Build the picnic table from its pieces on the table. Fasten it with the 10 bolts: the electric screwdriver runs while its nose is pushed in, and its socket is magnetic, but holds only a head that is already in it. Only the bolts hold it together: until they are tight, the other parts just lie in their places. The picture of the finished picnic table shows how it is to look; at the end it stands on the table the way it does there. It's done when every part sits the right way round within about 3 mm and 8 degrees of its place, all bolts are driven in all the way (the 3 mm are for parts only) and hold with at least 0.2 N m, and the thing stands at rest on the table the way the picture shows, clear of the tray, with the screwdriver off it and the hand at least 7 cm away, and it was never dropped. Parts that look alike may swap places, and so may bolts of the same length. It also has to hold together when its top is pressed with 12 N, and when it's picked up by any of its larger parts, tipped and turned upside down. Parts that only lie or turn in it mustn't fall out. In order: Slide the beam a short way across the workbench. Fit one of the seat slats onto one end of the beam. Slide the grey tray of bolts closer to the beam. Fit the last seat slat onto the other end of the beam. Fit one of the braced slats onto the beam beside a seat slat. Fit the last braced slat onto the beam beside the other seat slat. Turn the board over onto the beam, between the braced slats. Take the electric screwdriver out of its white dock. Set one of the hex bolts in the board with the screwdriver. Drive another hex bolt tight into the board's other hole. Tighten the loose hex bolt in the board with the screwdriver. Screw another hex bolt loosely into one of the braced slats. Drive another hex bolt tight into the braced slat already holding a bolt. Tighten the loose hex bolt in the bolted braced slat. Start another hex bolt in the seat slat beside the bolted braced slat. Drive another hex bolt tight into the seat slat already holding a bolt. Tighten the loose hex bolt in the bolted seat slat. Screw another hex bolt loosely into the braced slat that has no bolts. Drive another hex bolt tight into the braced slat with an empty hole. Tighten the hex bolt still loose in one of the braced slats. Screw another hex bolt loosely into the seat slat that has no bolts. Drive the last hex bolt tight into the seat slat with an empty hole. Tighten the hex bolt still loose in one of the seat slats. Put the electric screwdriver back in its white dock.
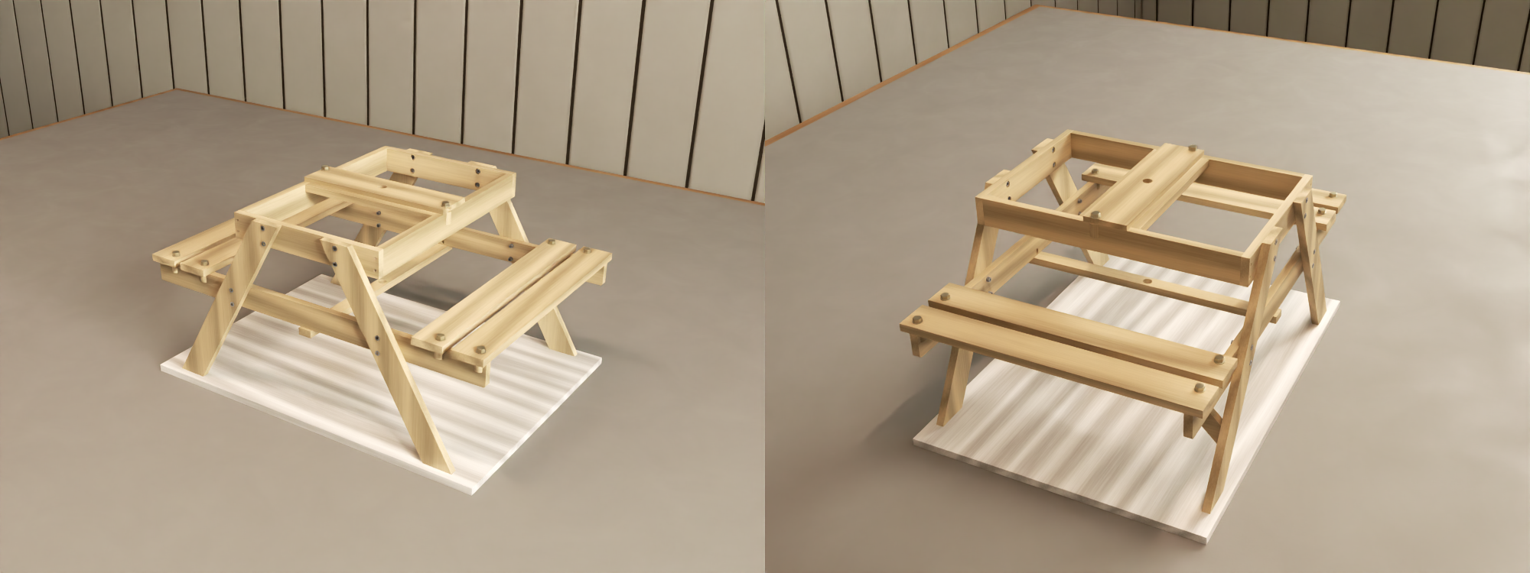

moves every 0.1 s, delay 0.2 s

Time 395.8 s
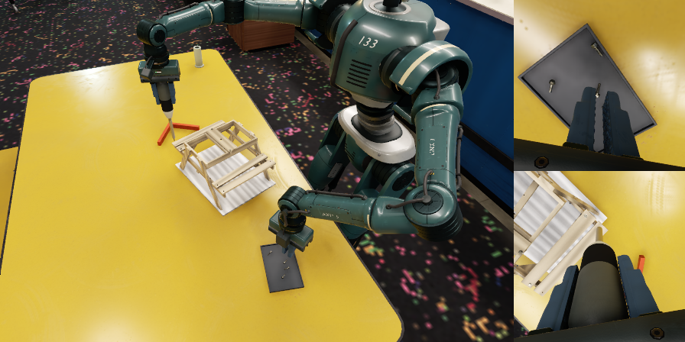C545 R426650479500600499401500489036e478599534 L519711380499600499578501437009e577622346

R501506500 L500514499
R501504500 L500509499
R501503500 L500506499
L500505500
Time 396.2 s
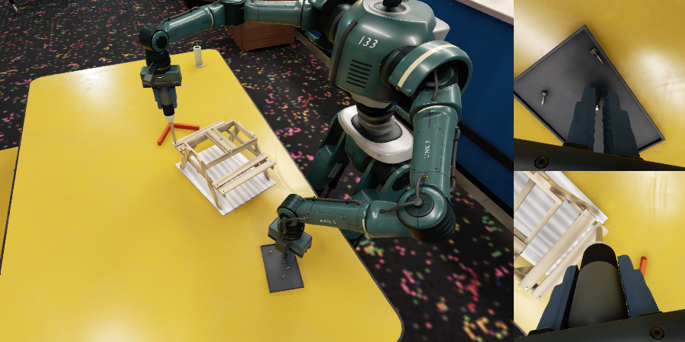C545 R427655479500600499401500489036e478601535 L519718380499600499578500437009e575626347

L500504500
L500502500
hold
hold
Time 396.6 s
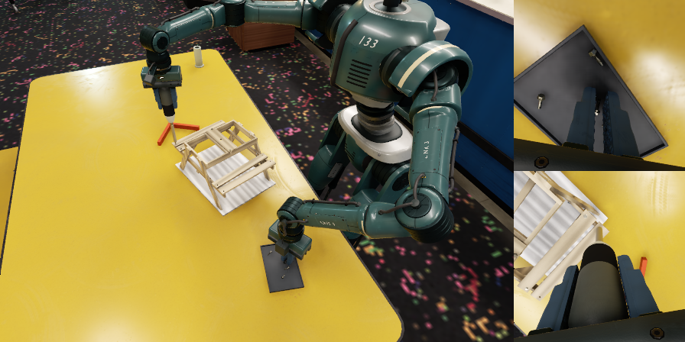C545 R427655479499600499401499489036e478601536 L519720380499600499578500437009e575626348

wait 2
L500500500500500500491
R501500500
R501499501
R500498501
R500498501
hold
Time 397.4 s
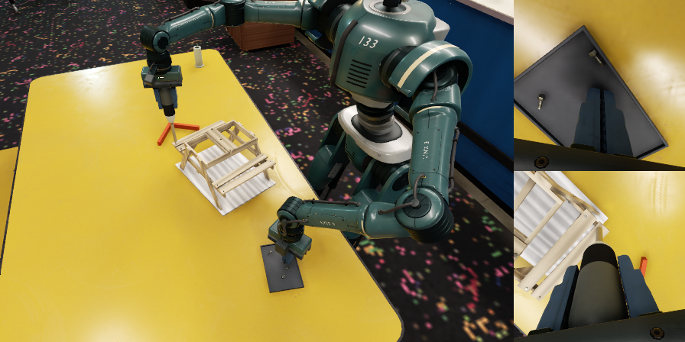C545 R427655480500600499401500489036e478601536 L519720380499600499578500437001e575626348

R500499500
R500500501 L501492500501498500500
R500500502 L501481500501495500500
L500474500502487499500
R499498500 L498474500504477499500
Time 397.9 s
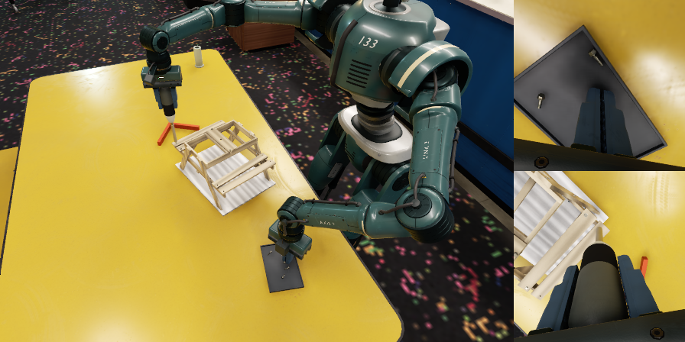C545 R427655480500600499401500489036e478602536 L519718380499600499579501438001e576626347

R499499498 L497476500505470498500
R500499497 L497477501505468497500
R502499498 L497478501505468496500e503491496
R503498499 L497478500505468496500
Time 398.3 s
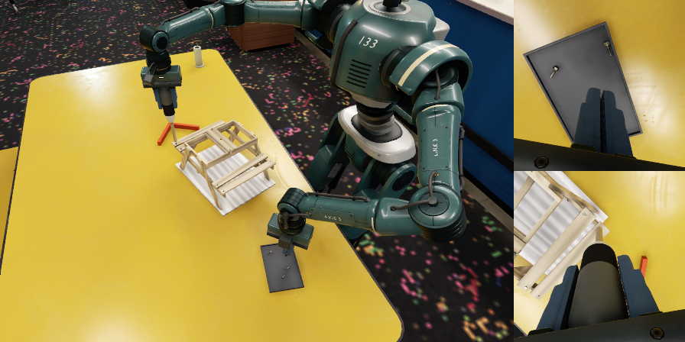C545 R427655480500600499401500489036e478602536 L519707380499600504594502465001e579622345

R503498501 L496478500505468495500
R501498503 L495477502505468495500
L496478502504468494500
R499500500 L498478501504469493500
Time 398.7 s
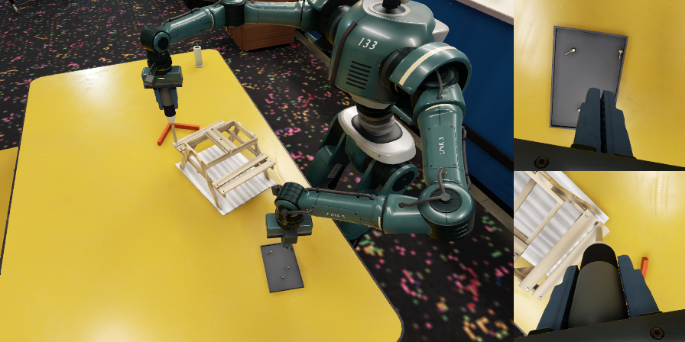C545 R428655479500600499401500489036e478602536 L517698380501599512599497513001e581619344

R499500499 L498478500505469492500
R499500499 L497478500505469492500
L497478501504469492500e501491498
L497478501503469491500
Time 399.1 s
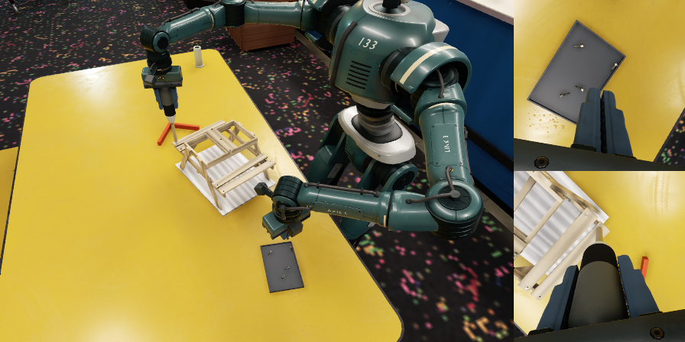C545 R427655480500600499401500489036e478602536 L516687380504598521577484561001e583616343

L497478500504469490500
L496478500504469489500
L496478501504469489500
L497477502504470488500
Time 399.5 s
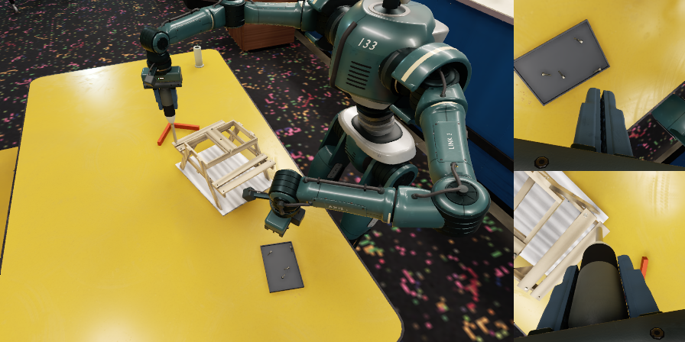C545 R427655480500600499401500489036e478603536 L515678381505596528544473586001e583613342

L498478501503470487500
L498478501503470487500
L498478501503471487500e500491499
Re500496499 L498478500503471486500
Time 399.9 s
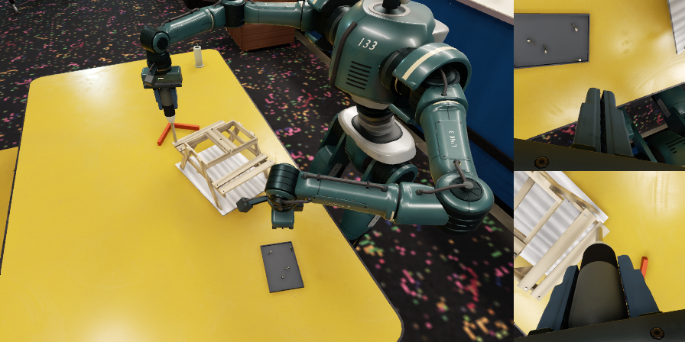C545 R427655480500600499401500489036e478603536 L514667382507593537490464593001e582611342

L498478500503471485500e498492500
L497478501503471485500
L497478501503472484500
L497476501503472484500
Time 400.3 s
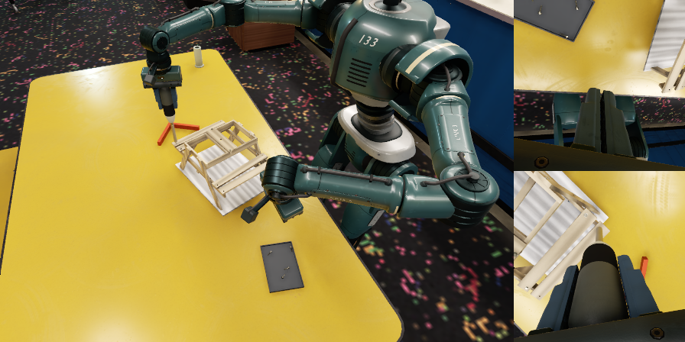C545 R427656480500600499401500489036e478603536 L513658382508589545444467576001e582607342

L498479501503473483500
L498479501503474483500
L497481500502477485500
L498485500501482488500
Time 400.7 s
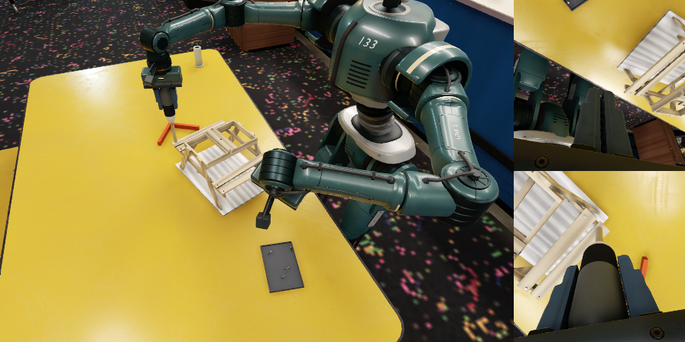C545 R427655480500600499401500489036e478602536 L511649382509585552415480549001e581605342

L498489500501486490500
L498491501501489492500e498493500
L499494500501493495500
hold
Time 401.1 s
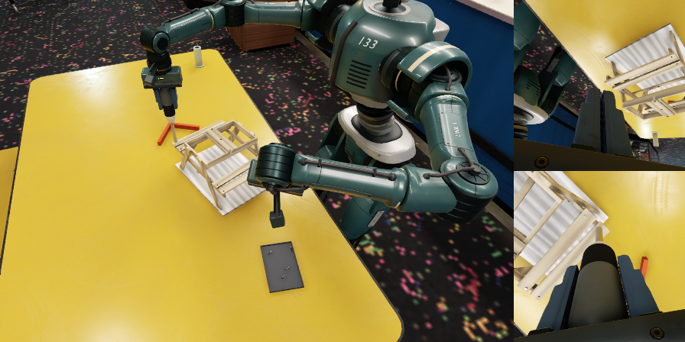C545 R427655480500600499401500489036e478603536 L510642383510582557402497522001e579603342

hold
hold
hold
hold
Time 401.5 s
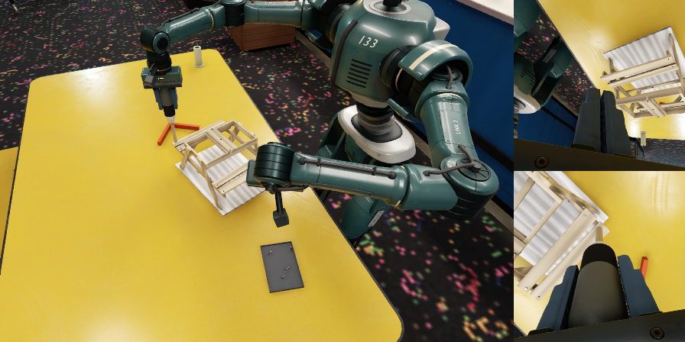C545 R427655480500600499401500489036e478602536 L510640383510581558401501516001e579602342

R500499500
R500501500
R500503500
R500503499
R500503499
R500504499
hold
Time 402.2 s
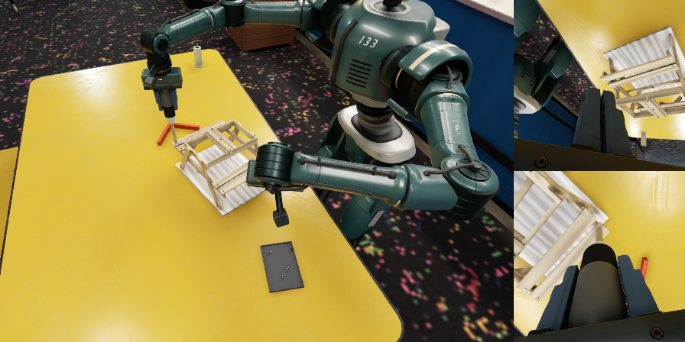C545 R427656480500600499401500489036e478603536 L510640383510581558401501516001e579602342

R500504499
R501504499
R502503500
R502503501
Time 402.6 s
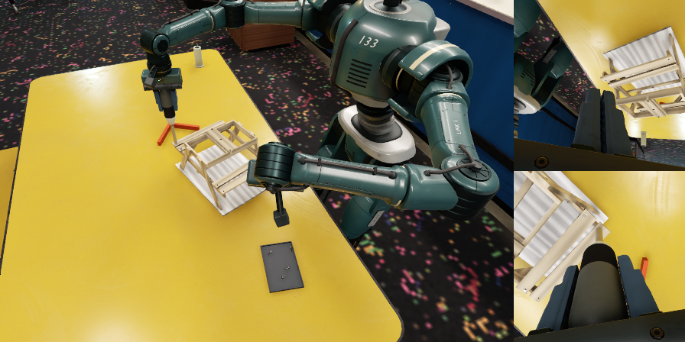C545 R427657479500600500401500489036e478603535 L510640383510581558401501516001e579602342

hold
R500504501
R499504501
R498503501
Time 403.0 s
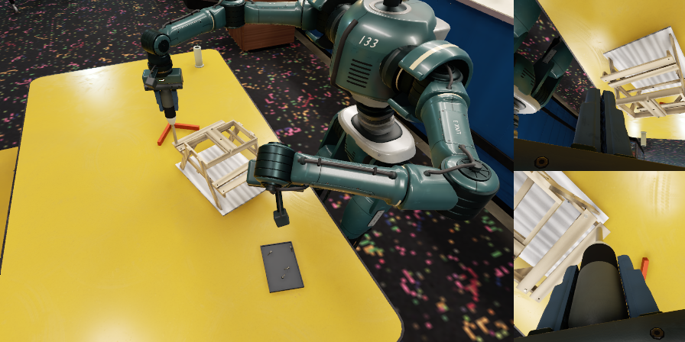C545 R427657480499600500401499489036e478603536 L510640383510581558401501516001e579602342

hold
R499503500
R500504500
hold
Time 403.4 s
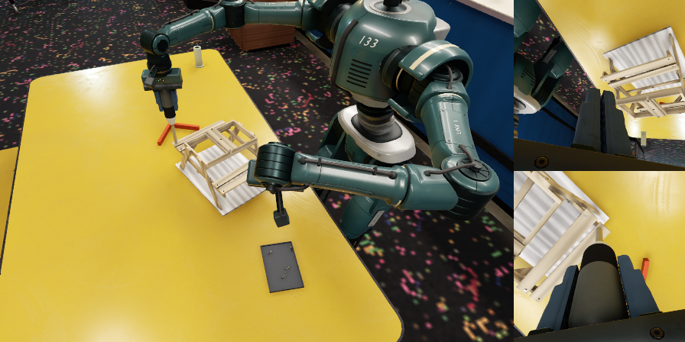C545 R427657480500600499401500489036e478603536 L510640383510581558401501516001e579602342

hold
hold
hold
hold
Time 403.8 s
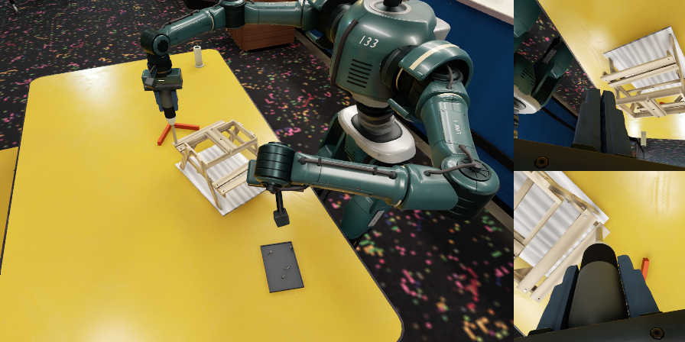C545 R427657480500600499401500489036e478603536 L510640383510581558401501516001e579602342

hold
hold
hold
hold
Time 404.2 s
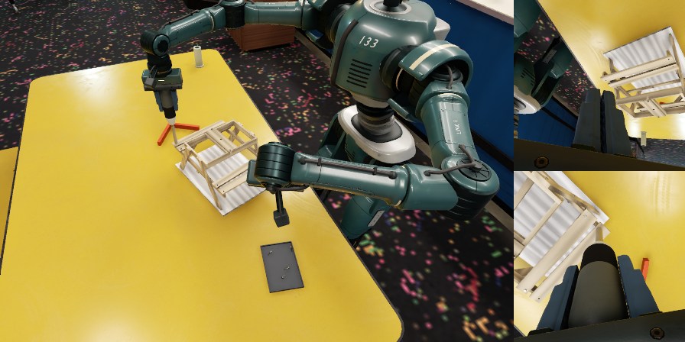C545 R427657480500600499401500489036e478603536 L510640383510581558401501516001e579602342

R500501500
R500499501
R499500505497500500500
R497501510492500499500
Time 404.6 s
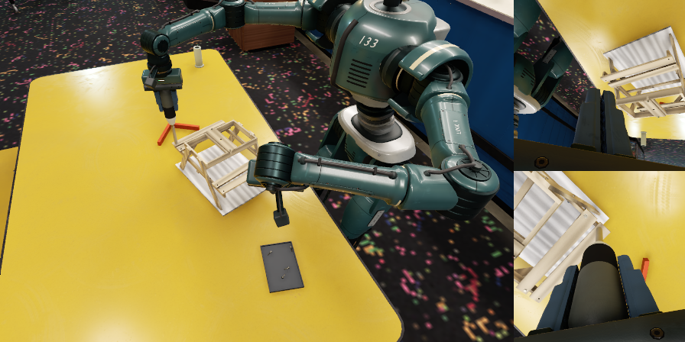C545 R427657480500600500401500489036e478603536 L510640383510581558401501516001e579602342

R497502514488500498500
R496503517486500497500
R497504518485500497500
R497505518485500498500e509507526 L500500500
